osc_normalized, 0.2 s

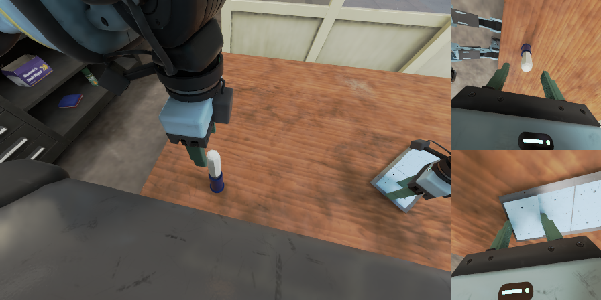R 454 -475 782, -2 3 -100, 71 -70 -3, 59. L 344 86 1013, 0 0 -100, 100 5 0, 66. Base. Camera 198 15 1244, 51 12 -85, 22 -97 0

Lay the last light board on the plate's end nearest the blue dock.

[-0.003, 0.006, 0.004, 0.000, 0.000, 0.000, -0.02, 0.000, 0.000, 0.000, 0.000, 0.000, 0.000, -0.19, 0.000, 0.000, 0.000]
